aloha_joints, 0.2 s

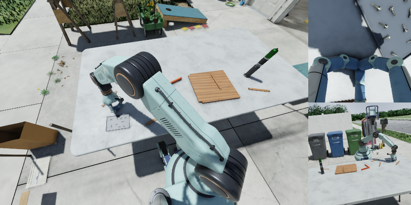R joints -37 49 71 7 65 -82, 386 383 2, -32 2 -95, -40 90 16, 1, tips 0 -9 132, 6 3 131, -8 5 132. Torso joints 180. Base. Head -14 62. Camera 41 194 650, 46 -11 -88, -24 -97 0
[-0.645, 0.862, 1.247, 0.118, 1.127, -1.423, 0.00, 0.000, -0.009, 0.132, 0.006, 0.003, 0.131, -0.008, 0.005, 0.132, 0.180, 0.000, 0.000, 0.000, -0.245, 1.081]

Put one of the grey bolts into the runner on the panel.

[-0.647, 0.860, 1.250, 0.118, 1.128, -1.421, 0.00, 0.000, -0.006, 0.131, 0.005, 0.003, 0.131, -0.003, 0.002, 0.129, 0.180, 0.000, 0.000, 0.000, -0.247, 1.079]
